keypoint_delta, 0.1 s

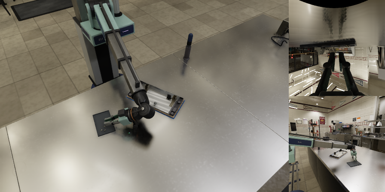R -202 847 576, -91 42 1, -1 1 -100, 11. Base. Camera 1647, -1 74 67, 100 1 0

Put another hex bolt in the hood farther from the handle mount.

R496513490495489502494489502
